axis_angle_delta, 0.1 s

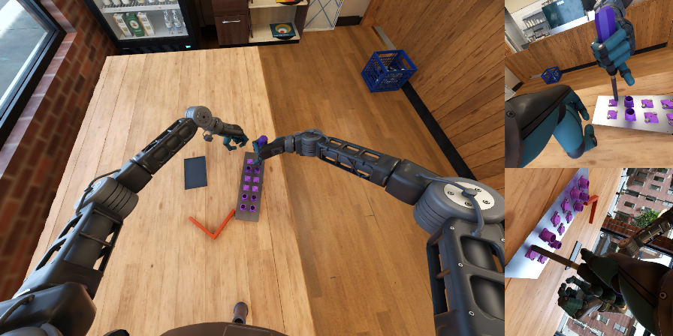R 590 51 135, 59 74 -31, -79 60 -7, 0, tips 67 95 79, 21 30 73, 5 27 64, -12 29 62. L 600 117 60, -22 -14 -97, -53 85 0, 3, tips 17 -34 106, 18 -60 108, 7 -44 74, -10 -40 66. Base. Head 7 66. Camera 220 7 711, 41 5 -91, 12 -99 0

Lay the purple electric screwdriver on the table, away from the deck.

right position: 0.0 0.0 0.0; rotation: -0.04 0.88 -0.46 0.2; thumb: -0.2 0.1 0.1; index: 0.0 0.0 -0.5; middle: 0.0 0.3 -0.3; ring: 0.0 0.3 -0.5
left position: 0.0 0.0 0.0; gripper: 0.3; thumb: 0.0 0.0 0.0; index: 0.0 0.0 0.0; middle: 0.0 0.0 0.0; ring: 0.0 0.0 -0.1
base: 0.0 0.0 0.0
